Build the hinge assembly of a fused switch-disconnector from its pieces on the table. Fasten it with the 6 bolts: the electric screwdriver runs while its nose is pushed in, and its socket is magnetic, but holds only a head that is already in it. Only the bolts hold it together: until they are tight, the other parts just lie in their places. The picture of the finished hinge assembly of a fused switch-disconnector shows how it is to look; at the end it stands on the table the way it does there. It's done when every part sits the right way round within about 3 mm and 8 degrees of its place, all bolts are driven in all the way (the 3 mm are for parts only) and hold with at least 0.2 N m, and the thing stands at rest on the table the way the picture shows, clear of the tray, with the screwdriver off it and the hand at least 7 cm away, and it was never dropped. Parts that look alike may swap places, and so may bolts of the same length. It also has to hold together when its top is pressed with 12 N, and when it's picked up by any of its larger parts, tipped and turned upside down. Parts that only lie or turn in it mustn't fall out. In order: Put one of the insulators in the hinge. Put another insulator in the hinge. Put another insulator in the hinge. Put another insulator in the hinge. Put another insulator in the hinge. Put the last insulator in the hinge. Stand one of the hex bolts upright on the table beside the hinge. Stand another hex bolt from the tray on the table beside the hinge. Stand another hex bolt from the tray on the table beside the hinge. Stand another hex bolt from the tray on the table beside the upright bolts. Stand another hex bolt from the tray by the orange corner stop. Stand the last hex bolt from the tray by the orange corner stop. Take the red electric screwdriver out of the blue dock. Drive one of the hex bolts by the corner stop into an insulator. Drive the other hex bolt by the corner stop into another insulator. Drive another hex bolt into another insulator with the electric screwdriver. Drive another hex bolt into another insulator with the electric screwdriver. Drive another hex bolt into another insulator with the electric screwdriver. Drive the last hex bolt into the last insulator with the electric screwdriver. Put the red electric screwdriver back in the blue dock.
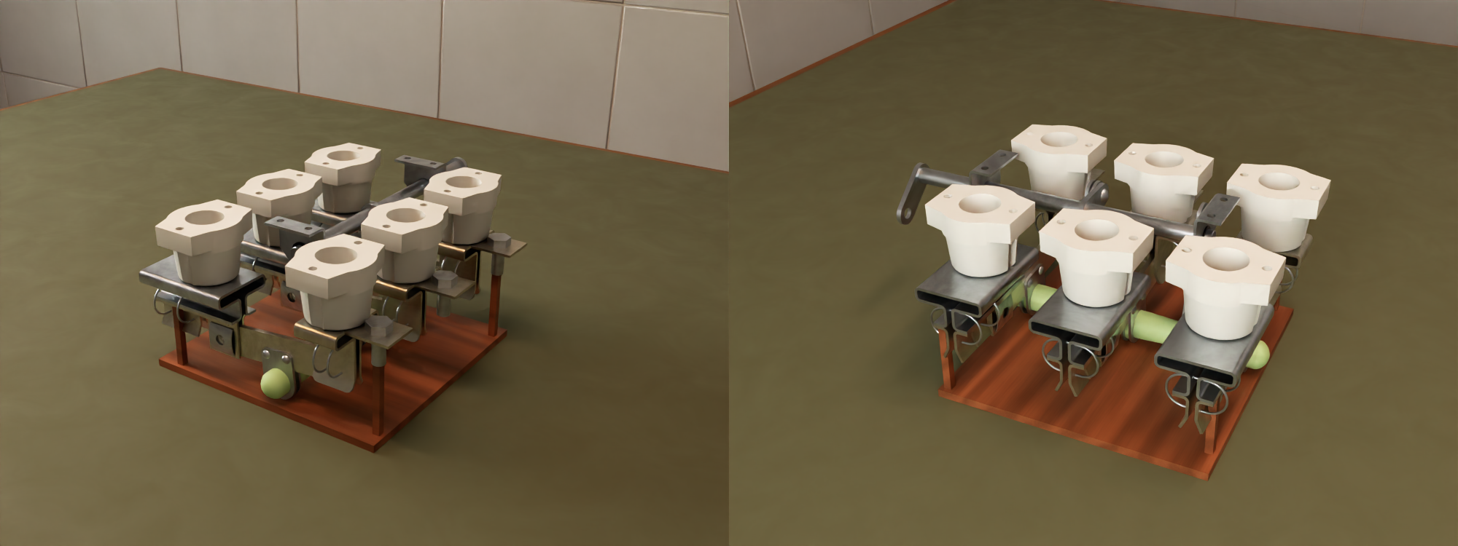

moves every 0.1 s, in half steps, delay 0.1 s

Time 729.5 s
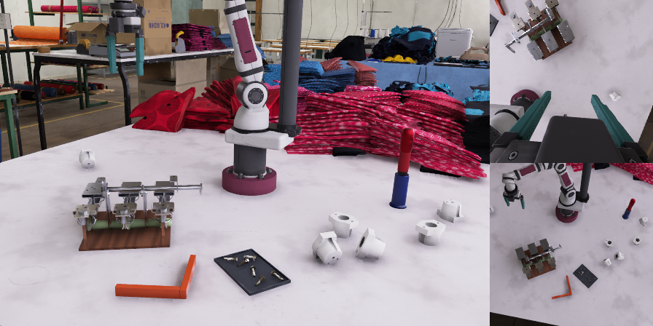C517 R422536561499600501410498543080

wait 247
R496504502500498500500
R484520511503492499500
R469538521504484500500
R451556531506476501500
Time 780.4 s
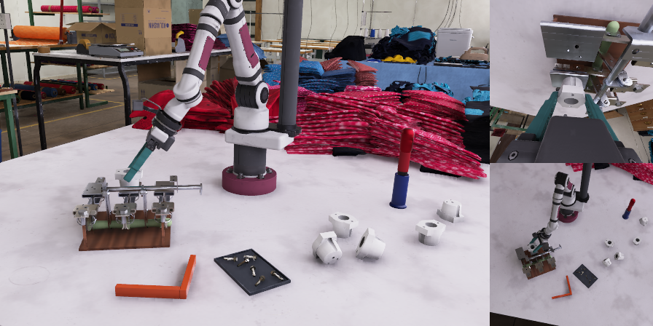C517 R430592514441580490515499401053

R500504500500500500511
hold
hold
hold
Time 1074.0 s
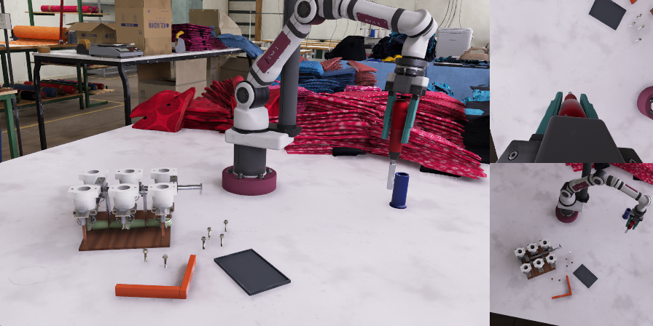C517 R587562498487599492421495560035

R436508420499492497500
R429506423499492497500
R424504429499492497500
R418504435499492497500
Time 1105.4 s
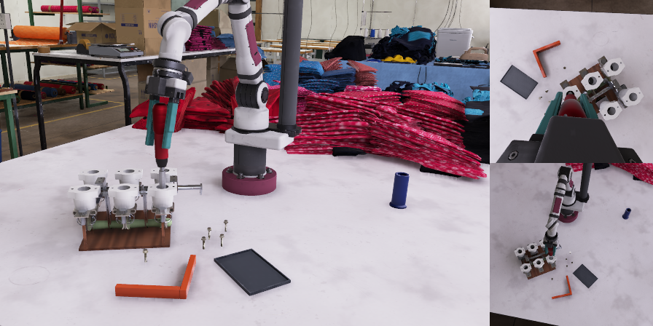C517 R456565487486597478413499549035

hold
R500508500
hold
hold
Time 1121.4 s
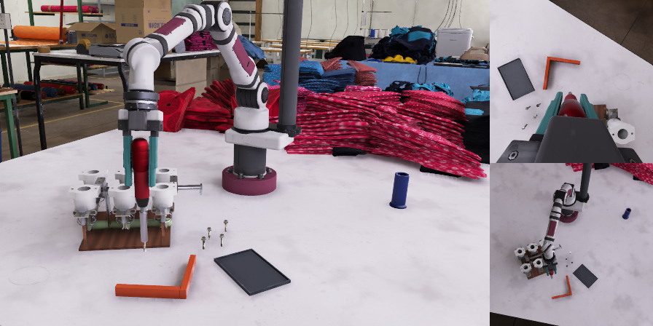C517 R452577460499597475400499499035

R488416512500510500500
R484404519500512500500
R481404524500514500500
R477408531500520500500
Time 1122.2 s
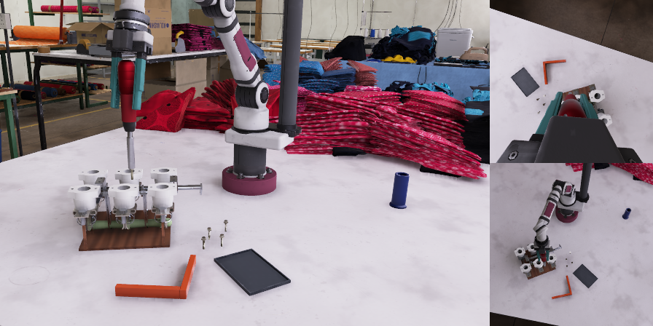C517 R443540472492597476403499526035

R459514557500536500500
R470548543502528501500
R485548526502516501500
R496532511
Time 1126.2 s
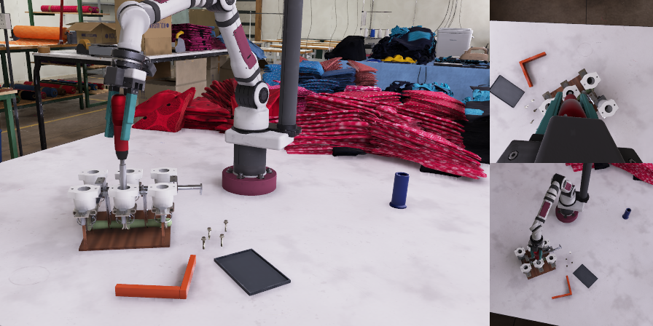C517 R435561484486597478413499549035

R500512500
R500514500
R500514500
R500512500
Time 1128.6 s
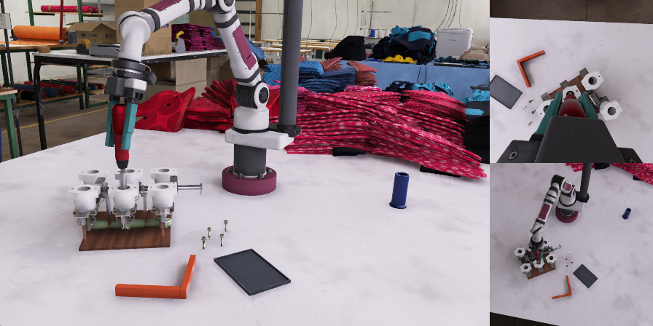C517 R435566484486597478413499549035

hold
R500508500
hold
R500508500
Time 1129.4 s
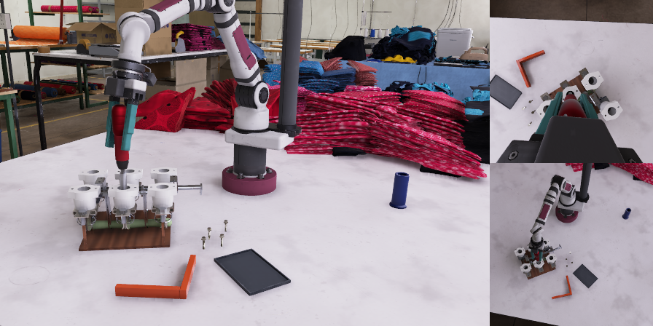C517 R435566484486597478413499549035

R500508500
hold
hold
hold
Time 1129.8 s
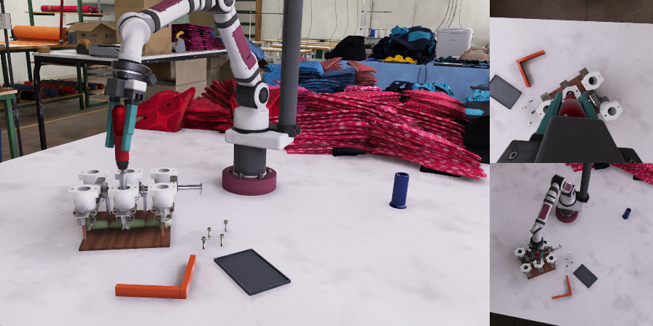C517 R435566484486597478413499549035

hold
R500508500
hold
hold
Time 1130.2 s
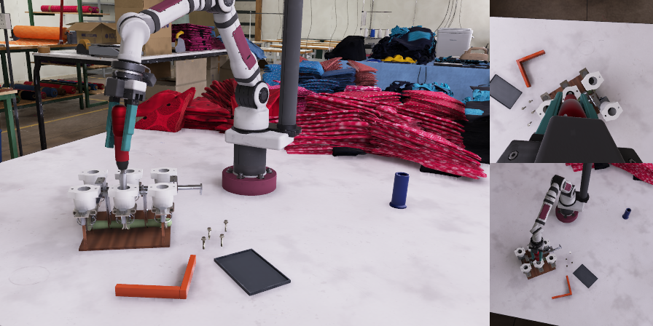C517 R435567484486597478413499549035

hold
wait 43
R500494500
R501472498
R501448498
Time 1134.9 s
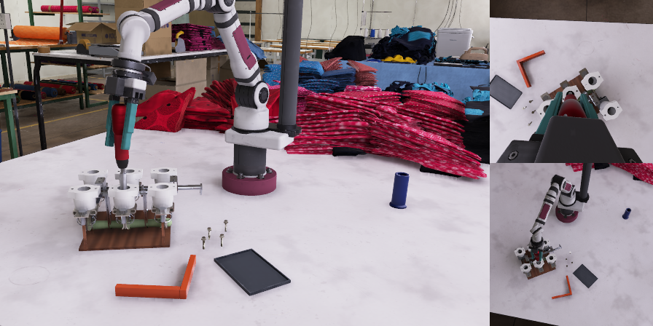C517 R435565483486597478413499549035

R503424499
R510430480500496500500
R522454448500490500500
R535484425500484500500
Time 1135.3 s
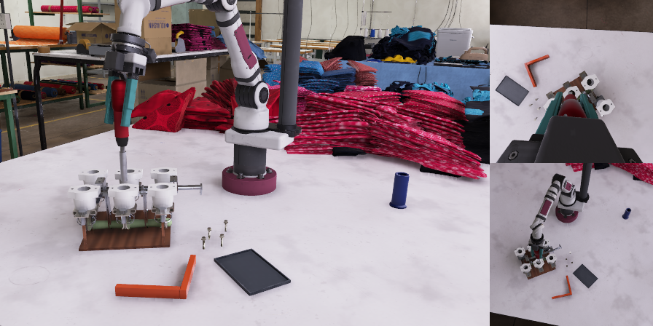C517 R437552480487597478412498548035

R550508420498482499500
R564526431498482499500
R578536451497482501500
R589542476498482499500
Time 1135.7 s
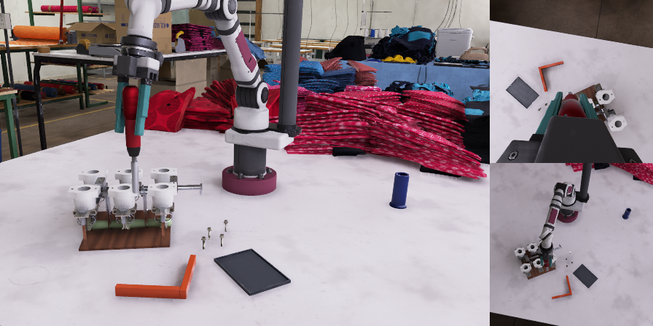C517 R449555465489597477407498536035

R593544500498482499500
R591546519500484500500
R586552535501486498500
R576556540502488497500
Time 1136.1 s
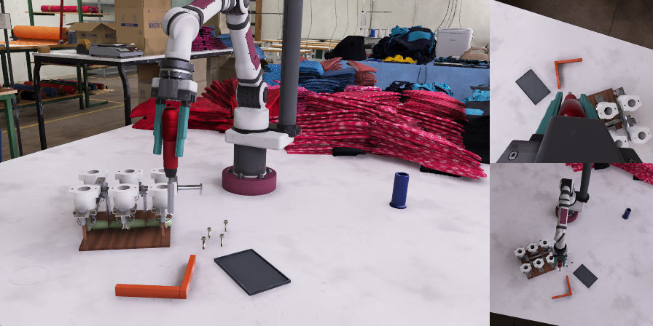C517 R468565465491596475403498524035

R564556538501490498500
R546552528501492498500
R526544515
R508528507
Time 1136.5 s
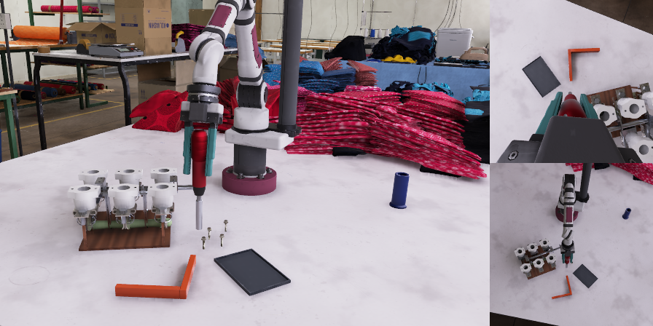C517 R480577472494596474402499518035

R501512503
hold
R500498500
hold
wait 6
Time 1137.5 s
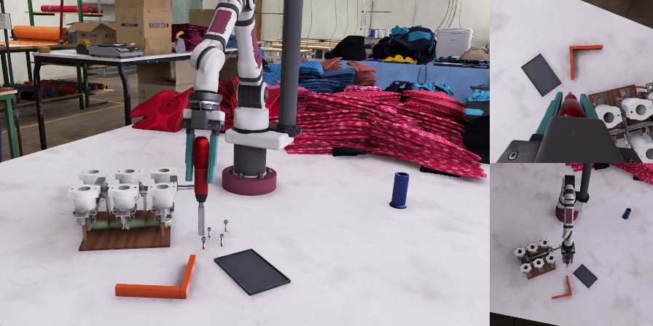C517 R480580473494597475402499518035

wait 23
R502502504
R505506512
R504510516
R502510515
R503506511
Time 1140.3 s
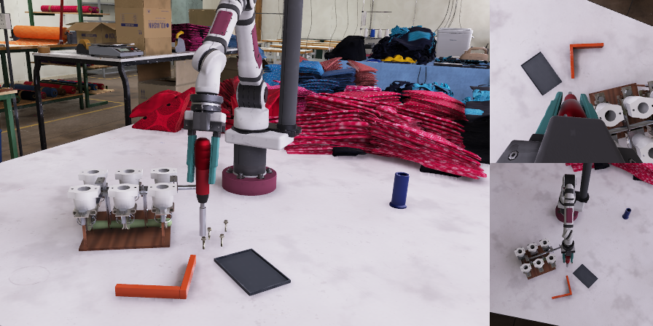C517 R481581475494596474402499518035

hold
hold
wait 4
R500500500
R500502500
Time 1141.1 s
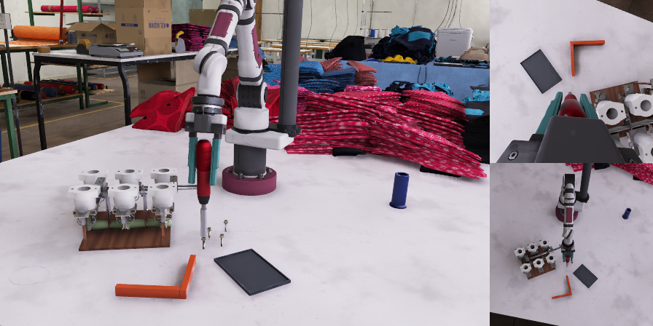C517 R481582476494597475402499518035

R499504502
R499506502
R500504500
hold
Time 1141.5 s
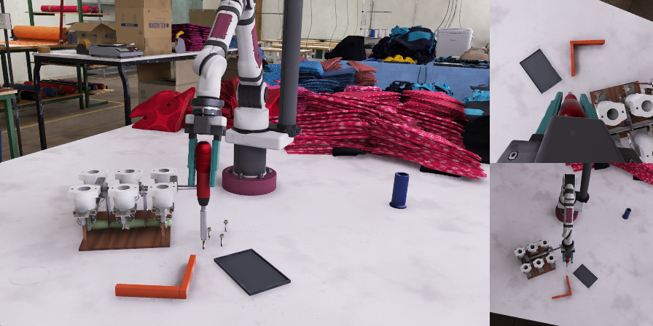C517 R481584476494597475402499518035

hold
hold
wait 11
R500486500
R500466500
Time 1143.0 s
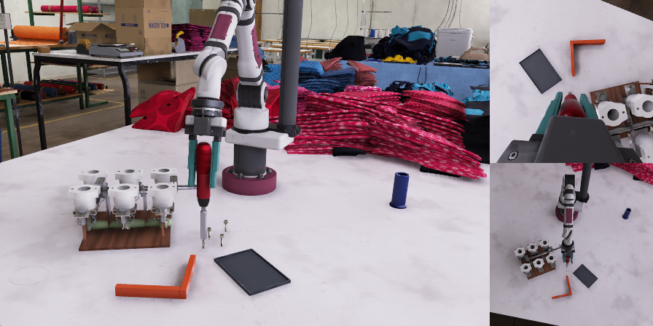C517 R481584476494597475402499518035

R498448503500498500500
R496436507500496500500
R489424514500492500500
R481414524500488500500
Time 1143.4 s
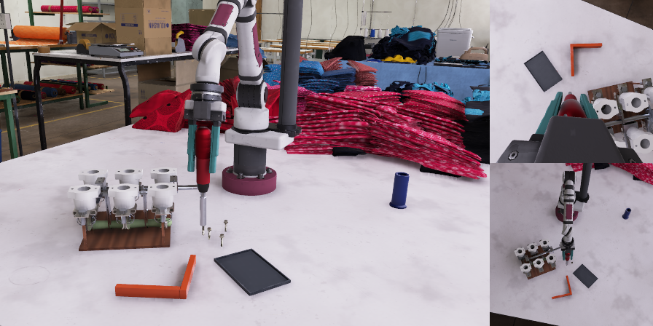C517 R481574477495597475401499516035

R472408532500484500500
R463408539502482501500
R457412544502478501500
R454418550500474500500
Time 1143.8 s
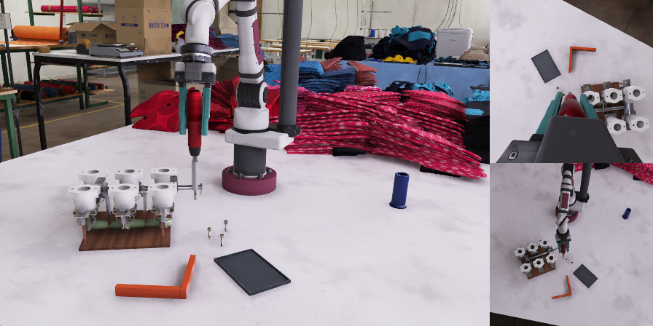C517 R475555483498597474400499505035

R454428559500470500500
R454438566502466501500
R454456573501462503500
R450476580501458503500
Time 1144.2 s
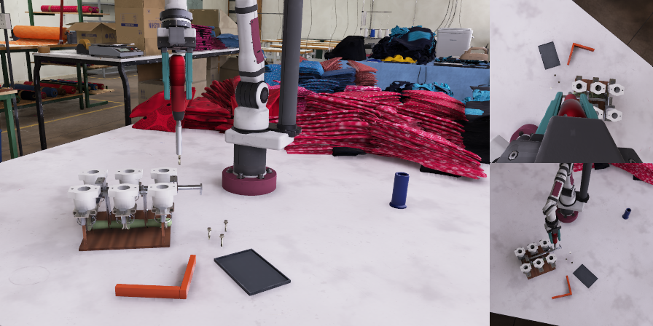C517 R465539496504597475402499483035

R456508578502460501500
R465540567502466501500
R478552549502476501500
R490546529503486499500
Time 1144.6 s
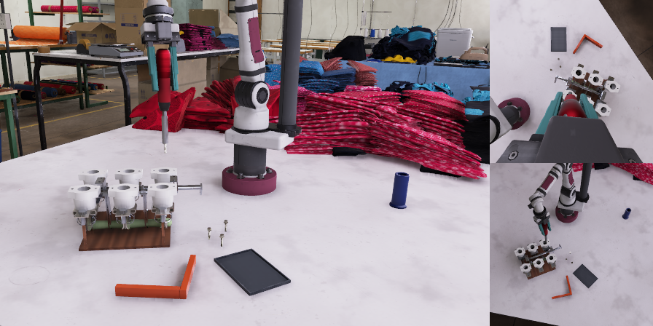C517 R456540512510596476410498456035

R497528512
R500510504502498501500
hold
hold
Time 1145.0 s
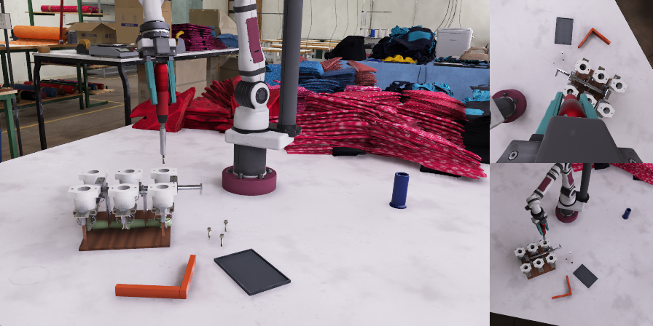C517 R455547515512597477413499450035

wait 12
R500506500
R500524500
R500538500
R500542500
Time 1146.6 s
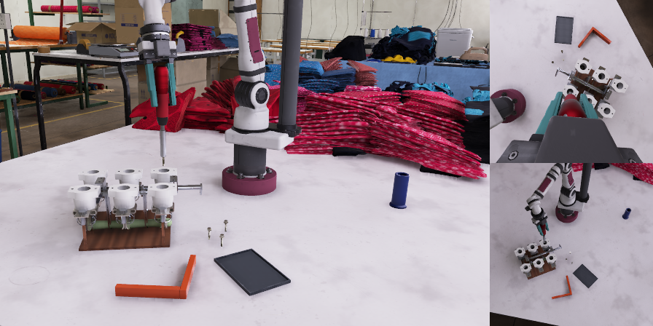C517 R455550515512597477414499450035

R500538500
R502526501
R502516501
R500510500
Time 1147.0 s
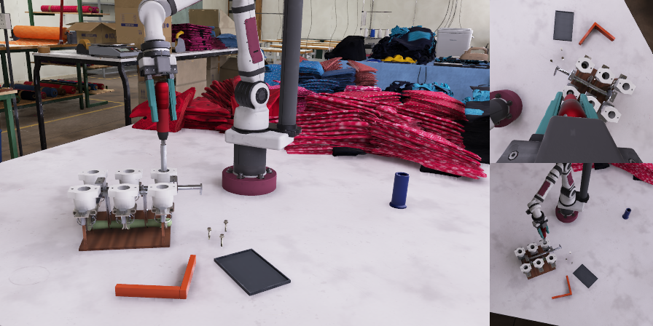C517 R455558515512597477413499450035

R500508500
R499508502
R499506502
hold
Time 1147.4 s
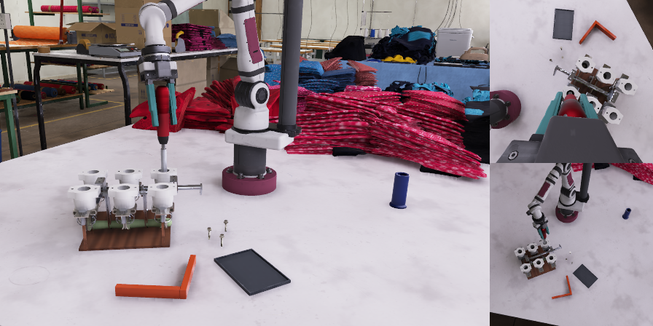C517 R455560515512597477413499450035

hold
R500498500
hold
hold
hold
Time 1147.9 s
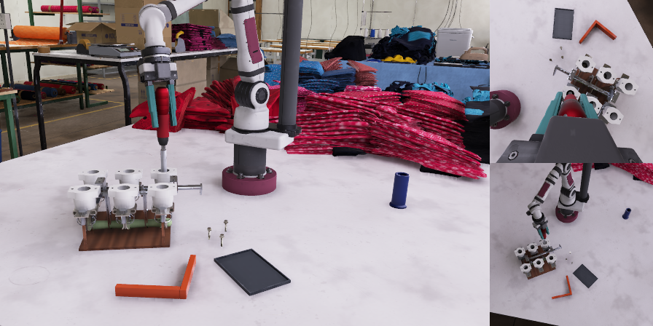C517 R455561515512597477413499450035

R500500500
R500506500
R500510500
R501512498
R501514498
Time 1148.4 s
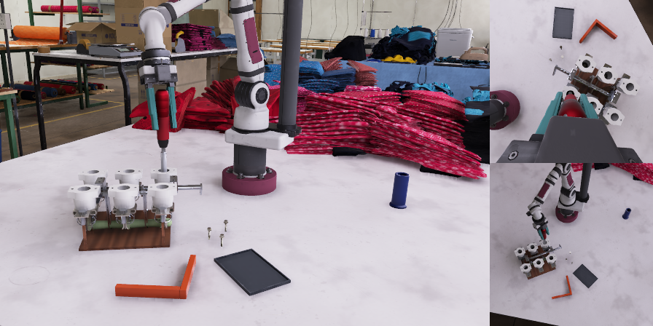C517 R455563515512597477413499450035

R500514500
R500510500
R500510500
R500510500
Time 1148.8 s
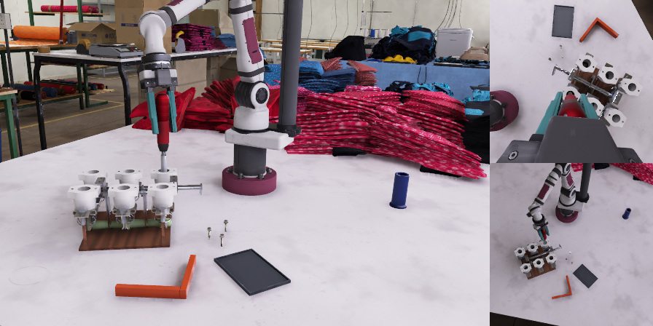C517 R455565515511597478413499450035

hold
hold
R500508500
hold
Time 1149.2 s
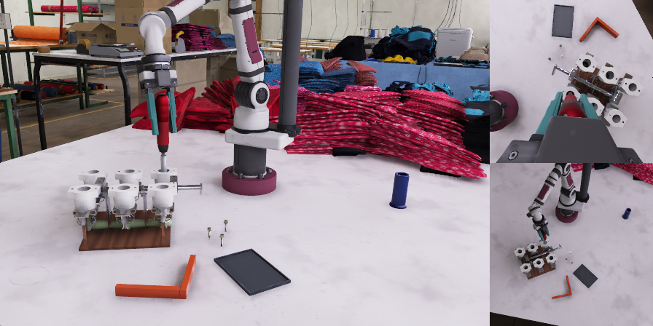C517 R455565515512597478413499450035

hold
hold
hold
hold
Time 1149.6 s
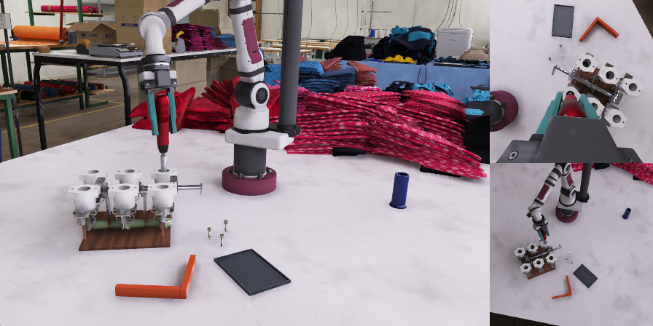C517 R455566515512597478413499450035

hold
hold
R502508501
hold
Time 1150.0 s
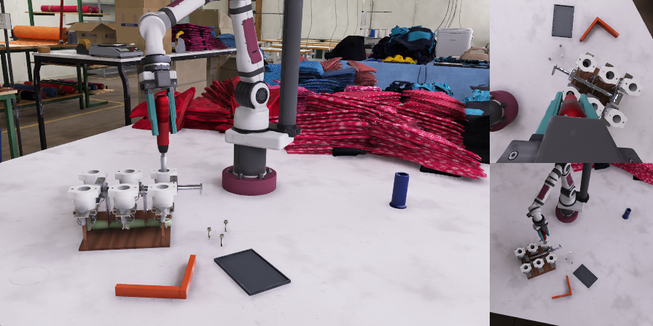C517 R455566515512597478413499450035

hold
R500506500
hold
hold
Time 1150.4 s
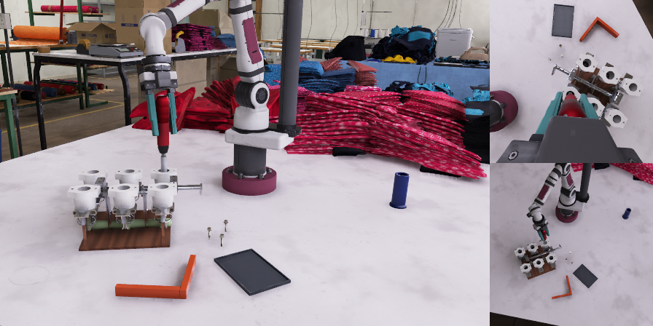C517 R455566515512597477414499450035

hold
R502506501
hold
R500506500
